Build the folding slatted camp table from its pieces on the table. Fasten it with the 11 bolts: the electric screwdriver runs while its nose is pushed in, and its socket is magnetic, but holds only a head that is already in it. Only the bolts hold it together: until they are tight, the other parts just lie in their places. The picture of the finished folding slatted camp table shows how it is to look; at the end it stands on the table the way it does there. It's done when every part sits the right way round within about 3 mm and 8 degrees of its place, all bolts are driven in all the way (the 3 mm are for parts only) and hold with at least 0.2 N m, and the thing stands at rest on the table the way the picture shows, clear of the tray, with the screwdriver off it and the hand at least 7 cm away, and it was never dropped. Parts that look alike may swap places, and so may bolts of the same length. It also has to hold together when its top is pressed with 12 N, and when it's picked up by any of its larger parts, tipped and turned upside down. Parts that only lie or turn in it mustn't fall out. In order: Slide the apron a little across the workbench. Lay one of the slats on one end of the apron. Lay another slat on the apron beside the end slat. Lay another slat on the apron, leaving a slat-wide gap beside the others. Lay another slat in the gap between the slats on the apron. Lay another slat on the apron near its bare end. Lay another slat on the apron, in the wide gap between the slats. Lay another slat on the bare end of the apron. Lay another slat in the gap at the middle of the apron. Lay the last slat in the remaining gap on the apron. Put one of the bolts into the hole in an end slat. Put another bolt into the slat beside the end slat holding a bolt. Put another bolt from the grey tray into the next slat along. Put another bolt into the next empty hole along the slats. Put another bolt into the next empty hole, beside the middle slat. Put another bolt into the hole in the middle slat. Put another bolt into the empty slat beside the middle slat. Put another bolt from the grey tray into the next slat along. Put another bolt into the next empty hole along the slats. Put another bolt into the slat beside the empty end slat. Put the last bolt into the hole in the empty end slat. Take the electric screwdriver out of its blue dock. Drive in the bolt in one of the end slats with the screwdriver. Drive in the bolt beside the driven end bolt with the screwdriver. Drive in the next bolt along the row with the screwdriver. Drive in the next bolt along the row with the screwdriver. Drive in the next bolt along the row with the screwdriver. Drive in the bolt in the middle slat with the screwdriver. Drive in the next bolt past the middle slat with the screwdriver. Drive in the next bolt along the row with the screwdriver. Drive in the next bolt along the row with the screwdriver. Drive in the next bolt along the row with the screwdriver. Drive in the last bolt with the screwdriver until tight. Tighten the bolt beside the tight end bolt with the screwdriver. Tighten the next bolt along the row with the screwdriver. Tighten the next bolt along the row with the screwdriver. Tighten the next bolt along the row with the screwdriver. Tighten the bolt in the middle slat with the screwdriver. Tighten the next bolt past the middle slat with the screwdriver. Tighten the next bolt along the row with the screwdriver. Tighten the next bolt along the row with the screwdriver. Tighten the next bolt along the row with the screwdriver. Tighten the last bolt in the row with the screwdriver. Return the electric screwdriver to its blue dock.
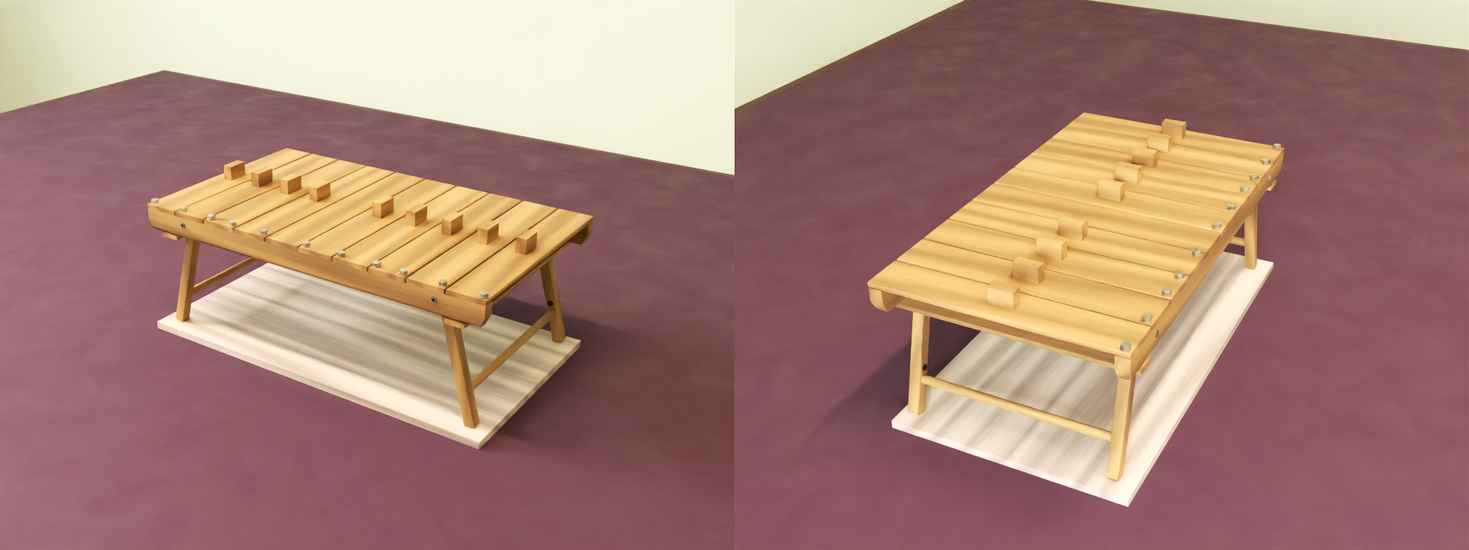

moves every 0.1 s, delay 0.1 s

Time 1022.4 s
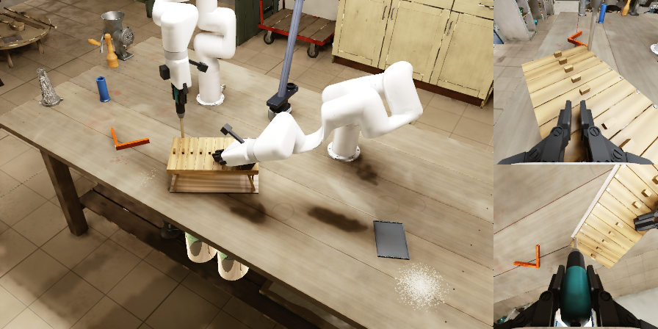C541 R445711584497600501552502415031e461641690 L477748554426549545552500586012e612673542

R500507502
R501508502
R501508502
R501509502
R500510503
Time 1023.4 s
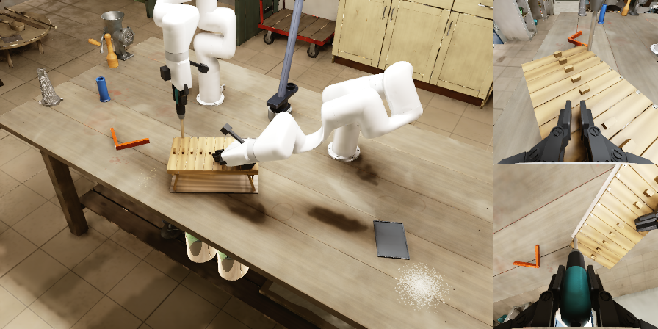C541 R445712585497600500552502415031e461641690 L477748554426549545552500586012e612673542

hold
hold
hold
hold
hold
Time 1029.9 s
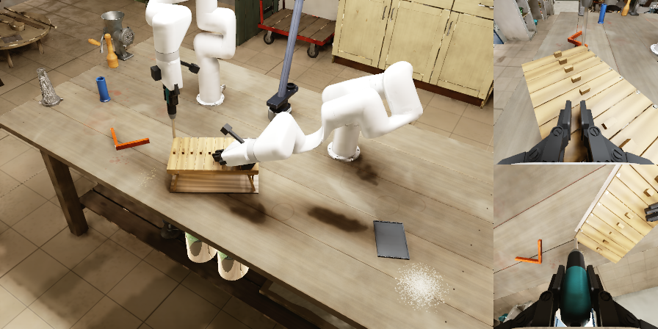C541 R438712585496600500552502415031e460641689 L477748554426549545552500586012e612673542

hold
hold
hold
hold
hold
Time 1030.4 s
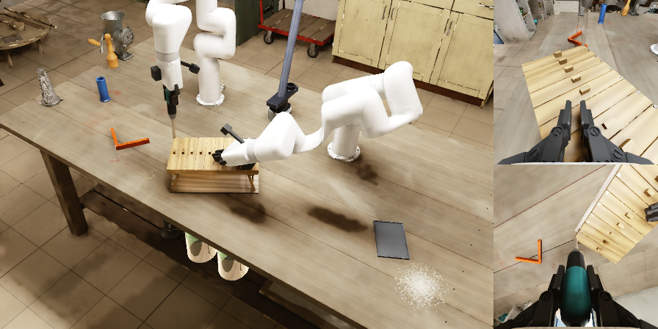C541 R438712585496600500552502415031e460641689 L477748554426549545552500586012e612673542

hold
hold
R501509503
hold
hold
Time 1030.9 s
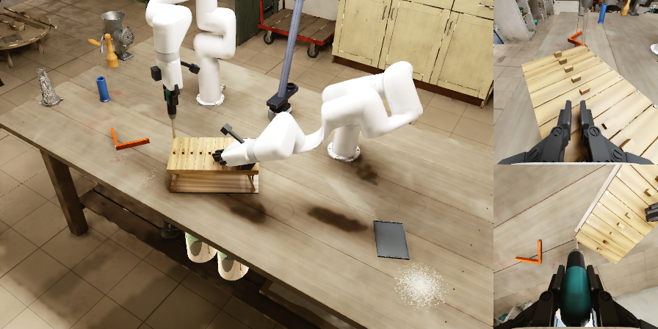C541 R438712585496600500553502415031e460641690 L477748554426549545552500586012e612673542

hold
hold
hold
hold
hold
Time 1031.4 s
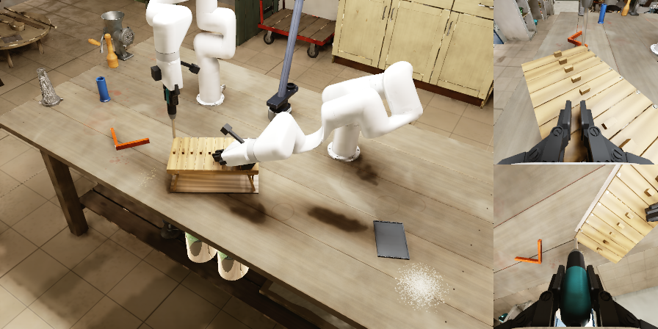C541 R438712585496600500552502415031e460641690 L477748554426549545552500586012e612673542

hold
hold
hold
hold
hold
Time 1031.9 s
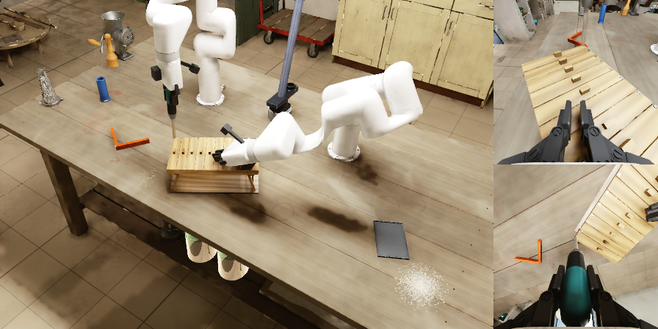C541 R438712585496600500552502415031e460641690 L477748554426549545552500586012e612673542

hold
hold
hold
hold
hold
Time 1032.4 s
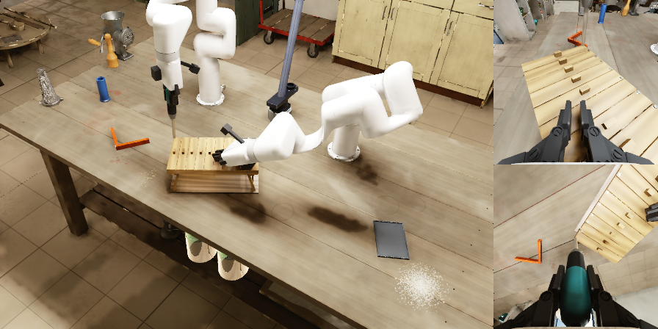C541 R438712585496600500552502415031e460641690 L477748554426549545552500586012e612673542

hold
hold
hold
hold
hold
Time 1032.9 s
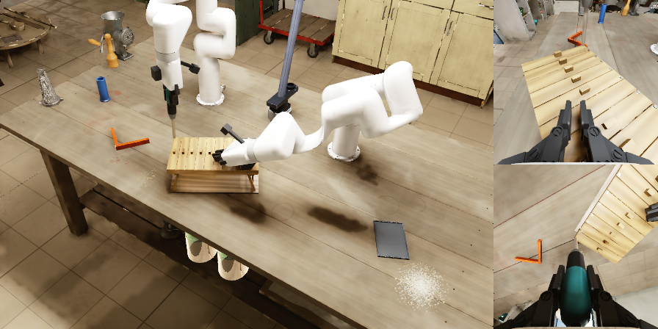C541 R438712585496600500552502415031e460641690 L477748554426549545552500586012e612673542

hold
hold
hold
hold
hold
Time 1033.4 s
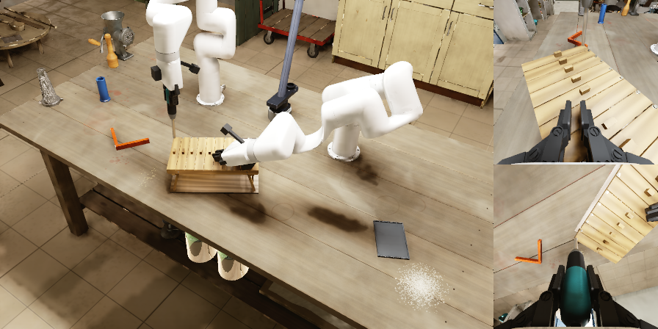C541 R438712585496600500552502415031e460641690 L477748554426549545552500586012e612673542

hold
hold
hold
hold
hold
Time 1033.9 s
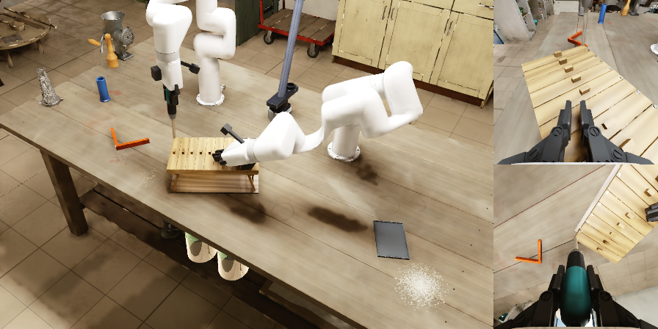C541 R438712585496600500552502415031e460641690 L477748554426549545552500586012e612673542

hold
hold
hold
hold
hold
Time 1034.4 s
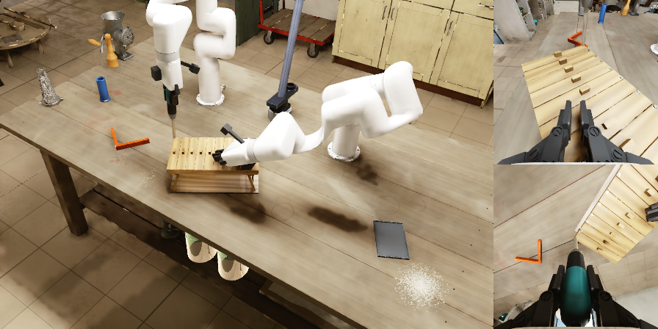C541 R438712585496600500552502415031e460641690 L477748554426549545552500586012e612673542

hold
hold
hold
hold
hold
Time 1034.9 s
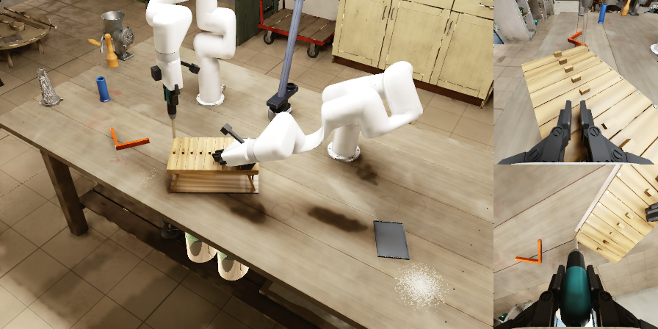C541 R438712585496600500552502415031e460641690 L477748554426549545552500586012e612673542

hold
hold
hold
hold
hold
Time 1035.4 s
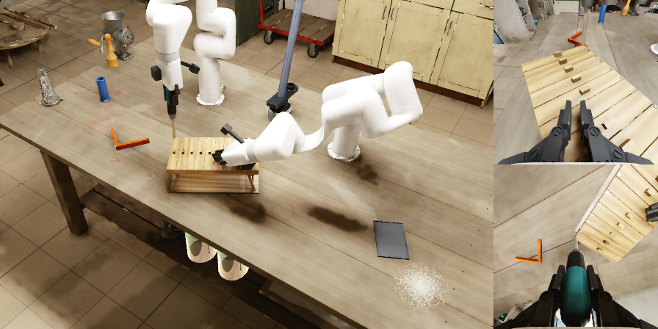C541 R438712585496600500552502415031e460641690 L477748554426549545552500586012e612673542

hold
hold
hold
hold
hold
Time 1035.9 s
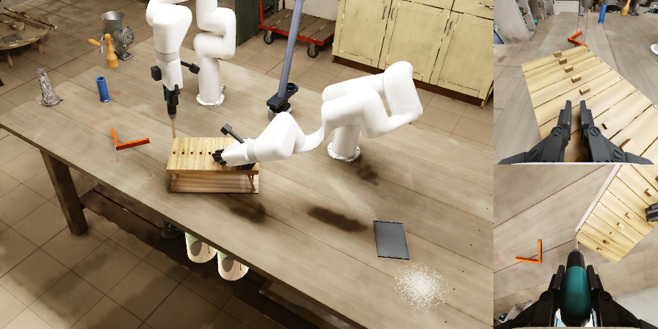C541 R438712585496600500552502415031e460641690 L477748554426549545552500586012e612673542

hold
hold
hold
hold
hold
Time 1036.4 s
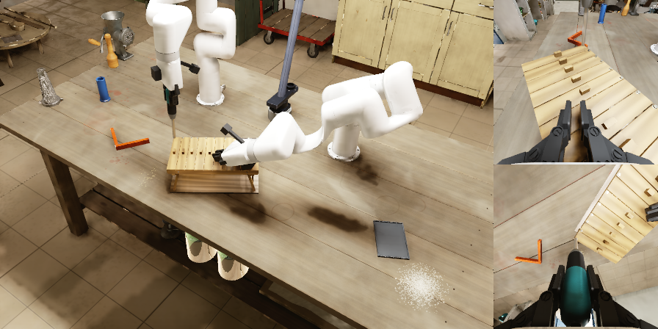C541 R438712585496600500552502415031e460641689 L477748554426549545552500586012e612673542

hold
hold
hold
hold
hold
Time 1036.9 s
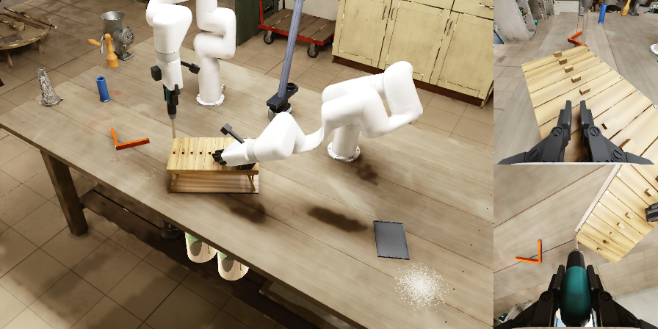C541 R438712585496600500552502415031e460641689 L477748554426549545552500586012e612673542

hold
hold
hold
hold
hold
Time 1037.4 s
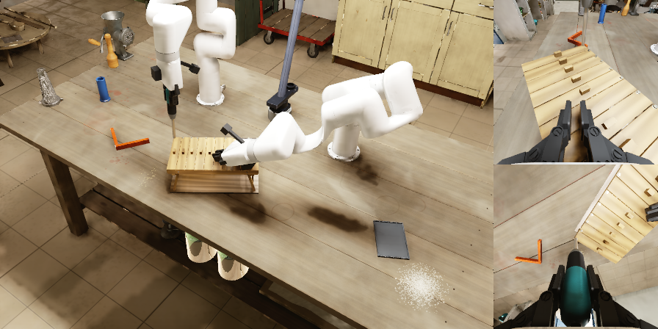C541 R438712585496600500552502415031e460641689 L477748554426549545552500586012e612673542

hold
hold
hold
hold
hold
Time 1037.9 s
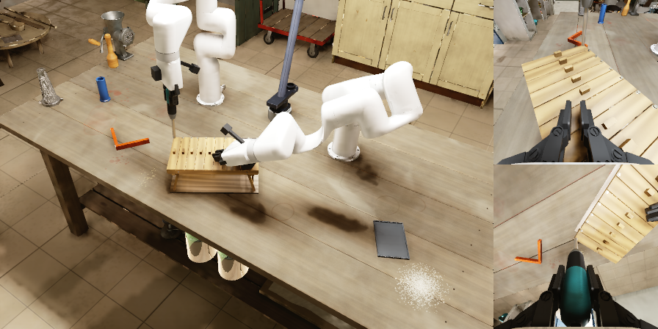C541 R438712585496600500552502415031e460641689 L477748554426549545552500586012e612673542

hold
hold
hold
hold
hold
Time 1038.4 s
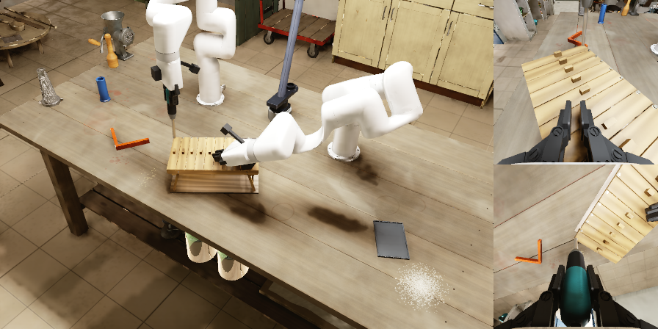C541 R438712585496600500552502415031e460641689 L477748554426549545552500586012e612673542

hold
hold
hold
hold
hold
